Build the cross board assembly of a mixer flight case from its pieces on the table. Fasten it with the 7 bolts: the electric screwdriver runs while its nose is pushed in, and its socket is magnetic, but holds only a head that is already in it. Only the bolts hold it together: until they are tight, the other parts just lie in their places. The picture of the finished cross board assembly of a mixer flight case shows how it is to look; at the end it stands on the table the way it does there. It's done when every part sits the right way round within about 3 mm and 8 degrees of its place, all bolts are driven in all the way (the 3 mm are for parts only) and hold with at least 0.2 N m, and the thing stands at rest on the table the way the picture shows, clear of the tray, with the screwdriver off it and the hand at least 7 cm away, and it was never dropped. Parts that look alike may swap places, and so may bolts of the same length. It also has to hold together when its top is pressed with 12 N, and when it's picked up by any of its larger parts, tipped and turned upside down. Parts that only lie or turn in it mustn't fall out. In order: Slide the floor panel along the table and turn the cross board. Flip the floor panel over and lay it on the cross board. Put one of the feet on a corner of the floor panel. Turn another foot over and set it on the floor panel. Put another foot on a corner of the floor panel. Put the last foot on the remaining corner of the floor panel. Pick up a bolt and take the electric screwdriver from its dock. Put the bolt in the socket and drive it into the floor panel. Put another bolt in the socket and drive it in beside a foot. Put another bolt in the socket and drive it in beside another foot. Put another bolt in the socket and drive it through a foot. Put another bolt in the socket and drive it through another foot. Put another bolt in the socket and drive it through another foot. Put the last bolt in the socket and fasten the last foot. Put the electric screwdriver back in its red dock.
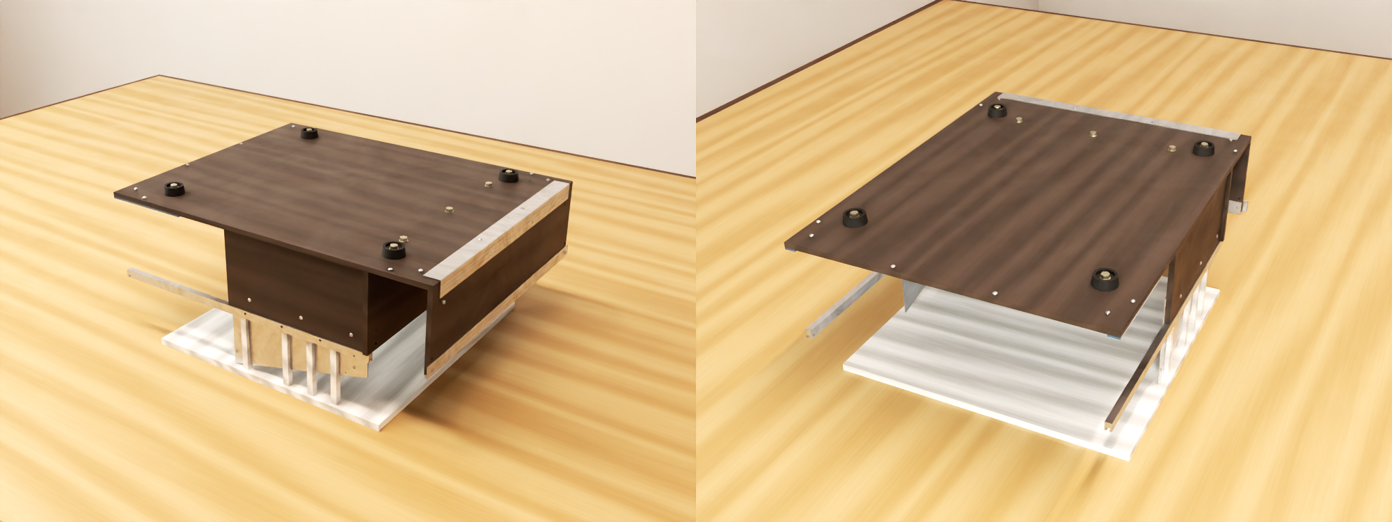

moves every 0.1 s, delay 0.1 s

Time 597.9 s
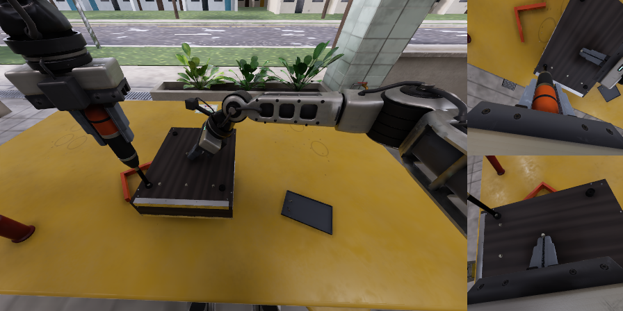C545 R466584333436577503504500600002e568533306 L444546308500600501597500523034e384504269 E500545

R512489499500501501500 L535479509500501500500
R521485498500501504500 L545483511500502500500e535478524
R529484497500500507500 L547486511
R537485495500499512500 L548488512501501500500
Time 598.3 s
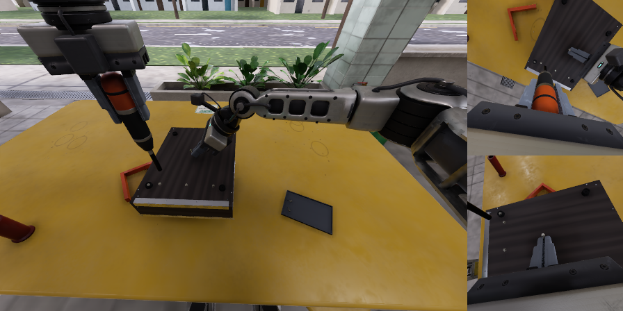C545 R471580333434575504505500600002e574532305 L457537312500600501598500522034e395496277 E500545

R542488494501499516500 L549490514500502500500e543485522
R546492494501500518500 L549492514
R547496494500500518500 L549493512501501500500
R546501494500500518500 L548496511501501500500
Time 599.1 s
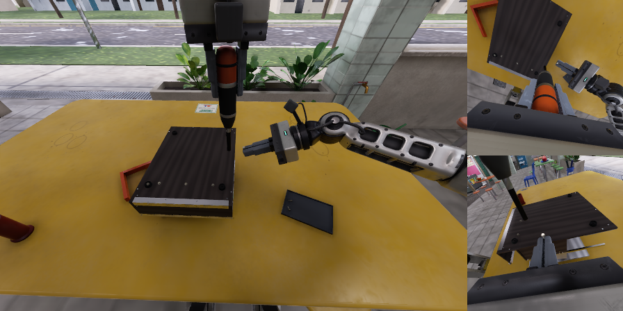C545 R508575329407538505505500600002e611551277 L499532323500600501598500518034e433488293 E500545

R515504499500500507500 L534502509
R507502499 L525501507501501499500
L516501505
L508500503
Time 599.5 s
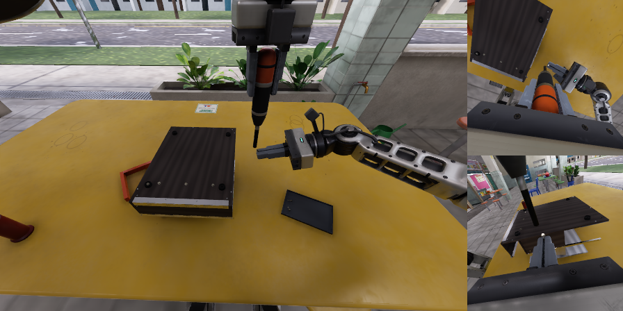C545 R515577328404528505505500600002e614555270 L514533327500600501599500517034e450490295 E500545

hold
hold
hold
hold
hold
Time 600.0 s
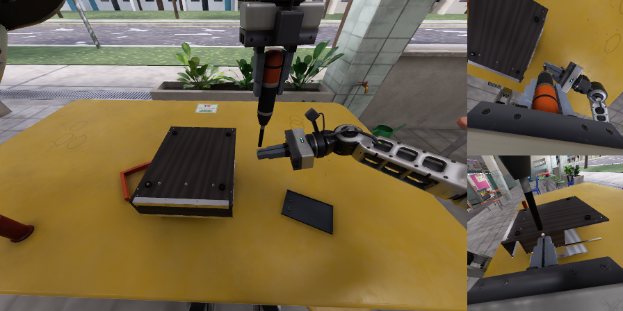C545 R515577328404528505505500600002e614555270 L516533328500600501599499516034e452491295 E500545

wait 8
R501496500
R502491500
R502490500
R501492500
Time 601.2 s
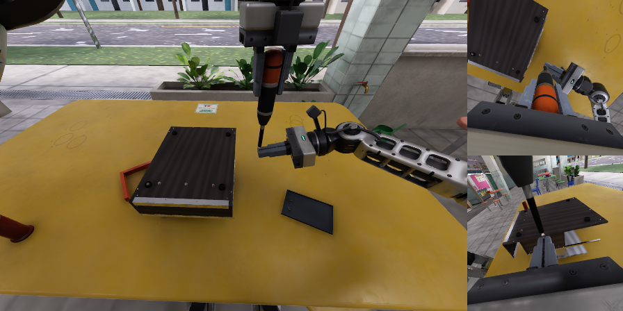C545 R516574328404528505505500600002e614554270 L516533328500600501599499517034e452491295 E500545

R501495500e501495501
hold
hold
hold
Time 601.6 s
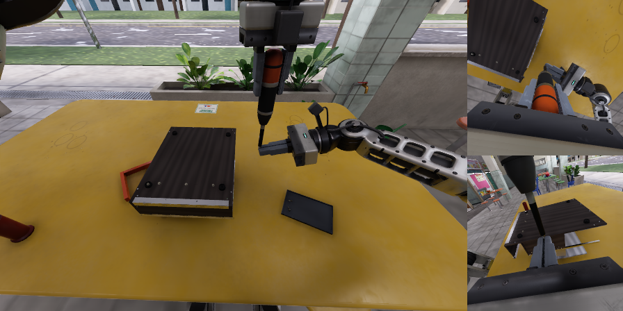C545 R516573328404528505505500600002e615553270 L516533328501600502599499516034e452491295 E500545

L500500499499500501500
hold
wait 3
R499499500
R498499500
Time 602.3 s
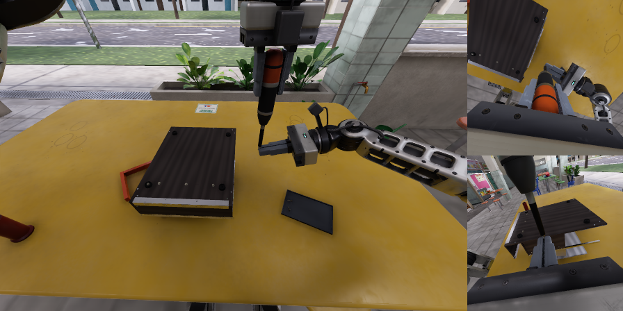C545 R516573328404528505505500600002e615553270 L516533328500600501599499517034e452491295 E500545

R498499500
R498499500
R497498500
hold
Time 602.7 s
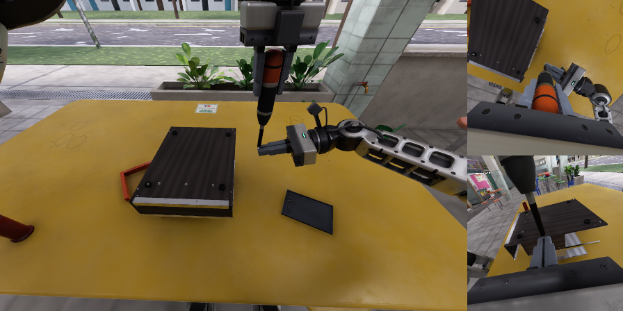C545 R515573328404528505505500600002e615553271 L516533328499600501599500517034e453491295 E500545

hold
hold
R501499500500500497500
R502499500500500493500
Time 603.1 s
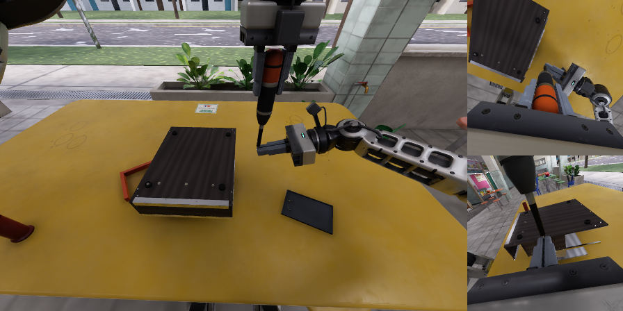C545 R515573328404529505505500600002e615553271 L516533328499600501599501517034e453491295 E500545

R503499500500500492500
R502499500500500493500 L500500500499497499500
R502499501 L500500500499485499500
L500500500500473499500e500495496
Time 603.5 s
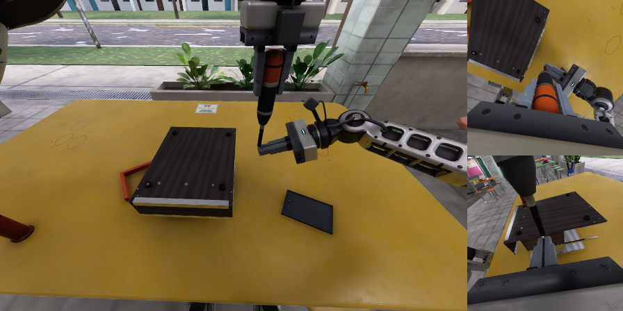C545 R516573328408540504505499600002e615549272 L516533328500600501598500521034e453491295 E500545

L500501500500464500500
L500500500499460500500
L499500500500458500500
R500499500 L499500500500458500500e501492494
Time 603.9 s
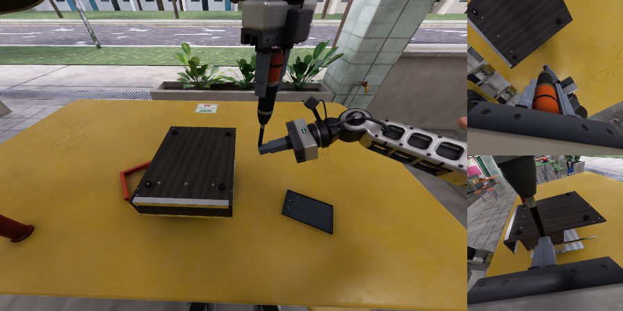C545 R516572328408539505505500600000e615549272 L516533328500600501573500568034e453488293 E500545

L499499499499458500500
L500499500500464500500
R500500500500500499500 L500499500500485500500
R500499500 L500499500500507500500
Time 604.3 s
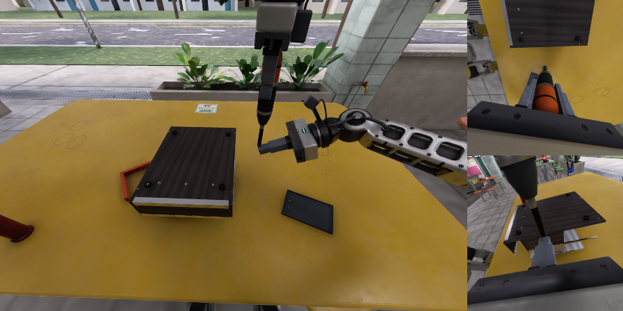C545 R516572328408539505505499600000e615548272 L516533328499600501527500596034e454486291 E500545

R500499500500500499500 L499499500500521500500
L499499500500528500500
L500499499500534500500e498503503
L500499500500538500500
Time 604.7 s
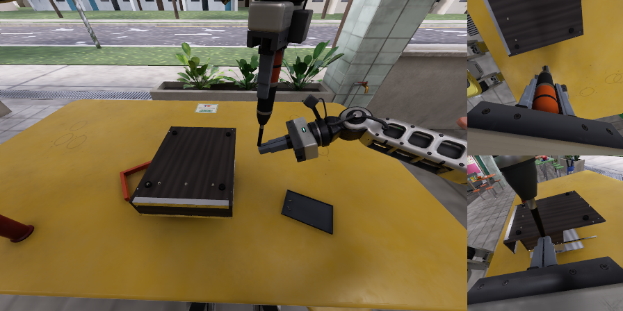C545 R516572328409541505505499600001e615548273 L516533328500600501557499582034e453487292 E500545

L500500500500541500500
L500500500500538500500
L500499500499523500500
hold
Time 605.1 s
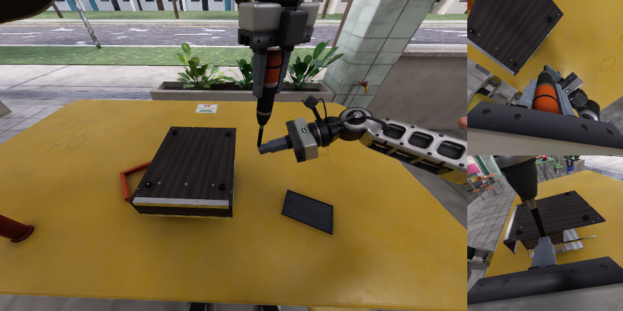C545 R516572328409541505505499600000e615548272 L516534328500600501592500540034e452490294 E500545

hold
hold
hold
hold
hold
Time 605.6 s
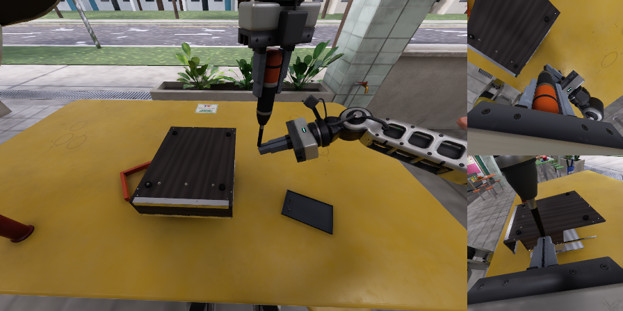C545 R516572328409541505505499600001e615548272 L516534328500600501592500538034e453490295 E500545

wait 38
R500501500500500500515
R500501500500500500508
hold
hold
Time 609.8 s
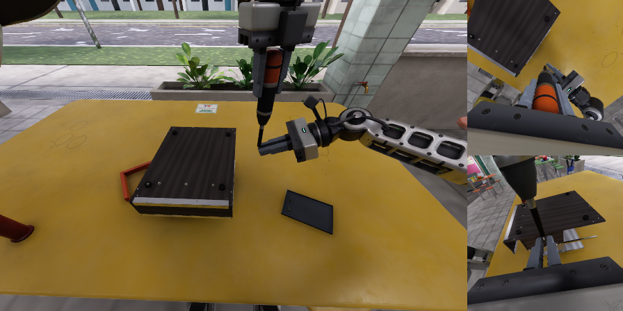C545 R516572328409541505505499600009e615548272 L516534328500600500592500538034e453490295 E500545

R503499499
R510498498
R515498498499503499500 L500496499
R516499498498507497500 L499489498
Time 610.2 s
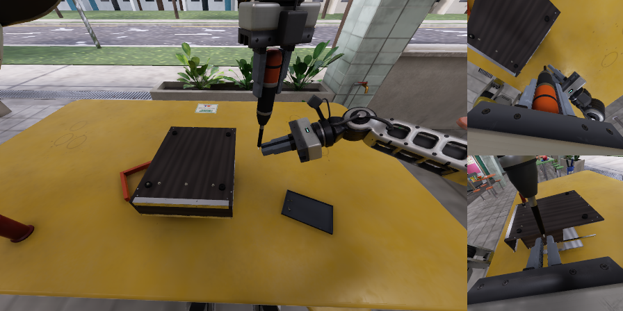C545 R519572328409541505505499600009e616548271 L516534328500600500592500538034e453490295 E500545

R513502499497511496504 L493484494501502500500
R510505500497515495500 L484485487501504500500
R507507500497517494497 L474490479500506500500e467488493
R507506499497517494500 L468497473499508500500
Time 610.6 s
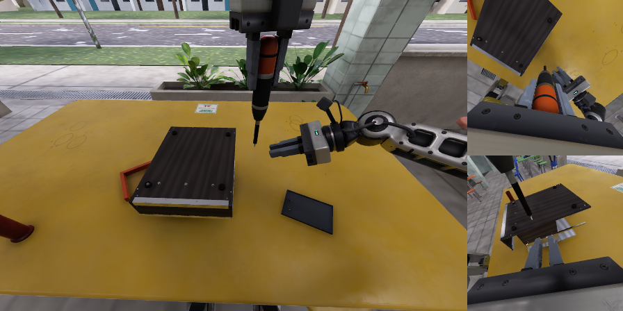C545 R524573328413546517520503598013e620544265 L512529326500600501593500536034e449487293 E500545

R508506499496517495500 L466507471499509500500
R508506499496517495500 L467519473500509500500
R508506499496517494500 L471526478500508500500
R509506499496517494500 L477526482499506500500e472508498
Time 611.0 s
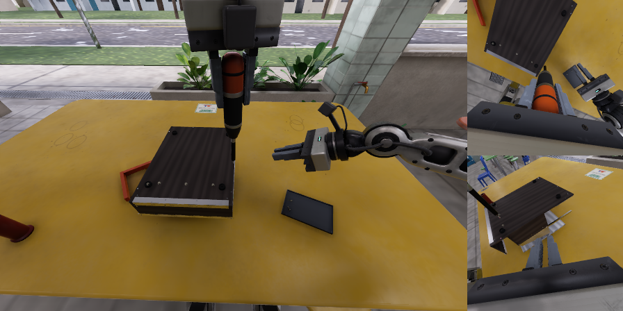C545 R528576327426555537547505588010e623539261 L497534313500600502598499522034e430486291 E500545

R510506499496517494500 L484521487499505501500
R510507498496517494500e500497500 L492517492
R509506499496518495500 L497511497
R509506500496518495505 L499504499
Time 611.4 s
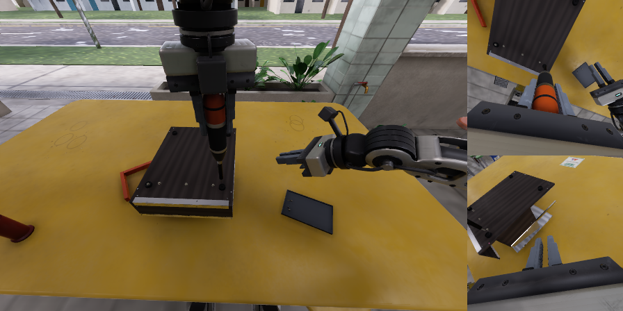C545 R532579326442564550568504573010e624537259 L491543308500600501599500516034e421489291 E500545

R508507499495518495500 L500500500
R508507499495518496497
R508508499495517496500
R508508498495517496500
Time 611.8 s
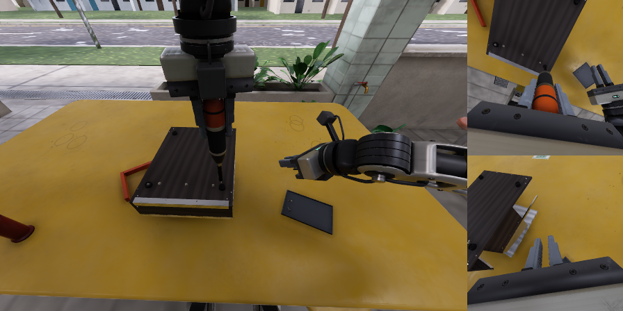C545 R535582326461571559585504552013e622539263 L491544308500600501599500516034e421490291 E500545

R507508498494517497500e491503517
R506509498494518497500
R506509498494518497500
R506509498494517498500
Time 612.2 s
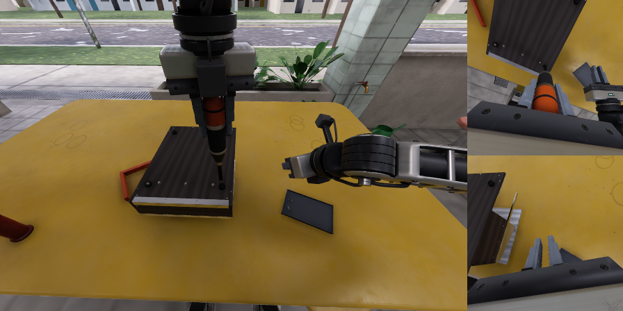C545 R538585326478577560595503531013e619540270 L491543308500600501599500516034e421490291 E500545

R507509498494517499500
R506509497493517499500
R505509497493517499500
R505510496494517500500
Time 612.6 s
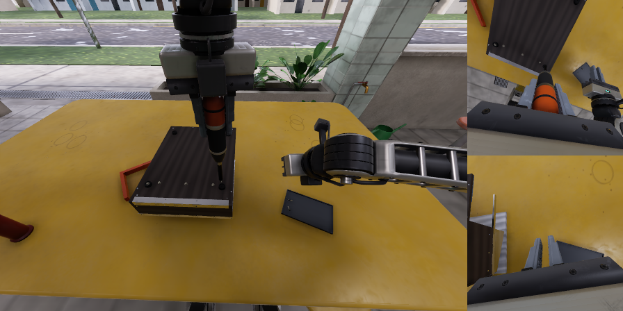C545 R541589324497583555600502503013e614543276 L491543308500600501599500516034e421490291 E500545

R505510496494517500500
R504509496493517501500e489503511
R504508497493517502500
R504509496494517502500
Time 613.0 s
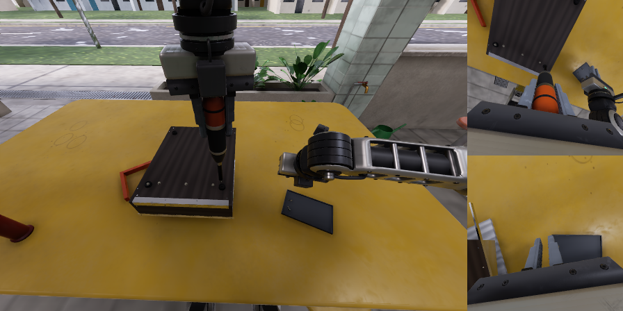C545 R543593323509588546597502477013e609546281 L491543308500600501599500516034e421490291 E500545

R504509495494517502500
R503508496494518502500
R503509496494517503500
R504509497494517503500
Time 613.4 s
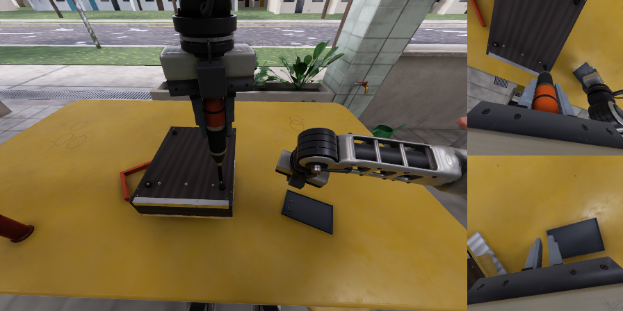C545 R544597321517592534588502452013e606548284 L491543308500600501599500516034e421490291 E500545

R504509497495517503500
R503509496495517504500
R503508496495517505500
R503508496496517505500
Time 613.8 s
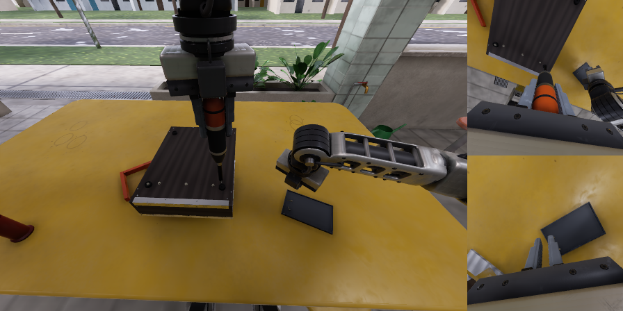C545 R546601320518596522572502431013e604551284 L491543308500600501599500516034e421490291 E500545

R502508497496517505500
R502509497496517505500e501502498
R501508497497517505500
R501507497498517506500
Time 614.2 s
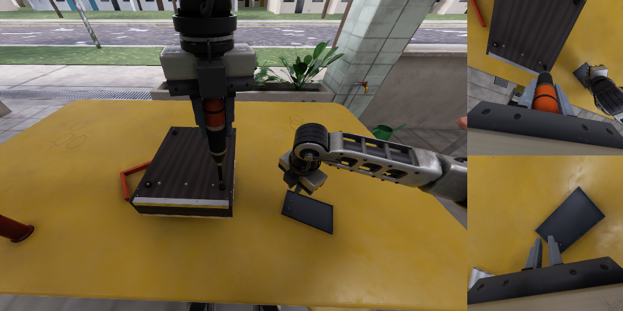C545 R547605318516598512552502415013e604553283 L491543308500600501599500516034e421490291 E500545

R501508497497517506500
R502508497497517506500
R501508497498517506500
R501508497498517506500
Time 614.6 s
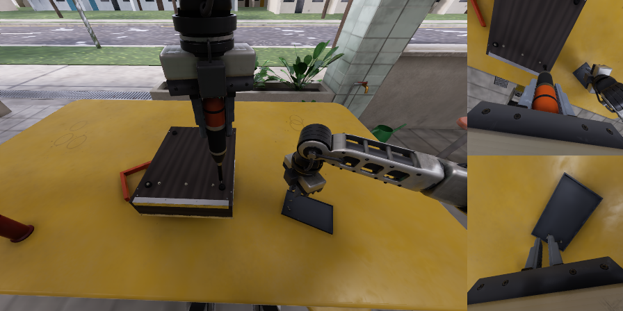C545 R547608317509600505528502404013e606555281 L491543308500600501599500516034e421490291 E500545

R501507498498515506500
R501506499498513505500
R500505499498510504500
R501504499499507503500
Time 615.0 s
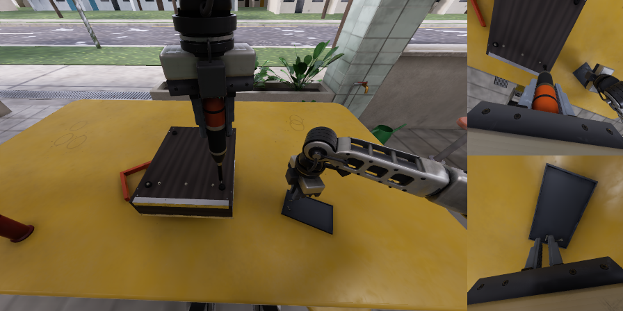C545 R548611316501600500507500400013e608557278 L491543308500600501599500516034e421490291 E500545

R501502499500505501500
hold
hold
hold
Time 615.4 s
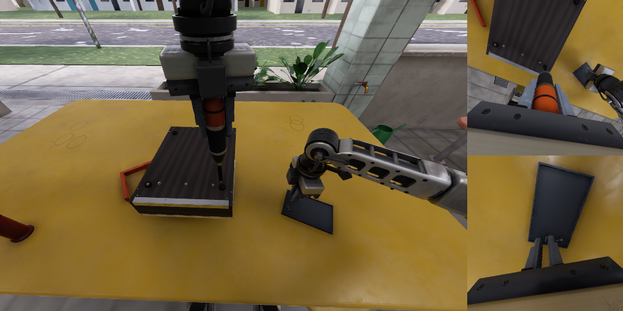C545 R548612316500600500501500400013e608558276 L491543308500600501599500516034e421490291 E500545

hold
hold
hold
hold
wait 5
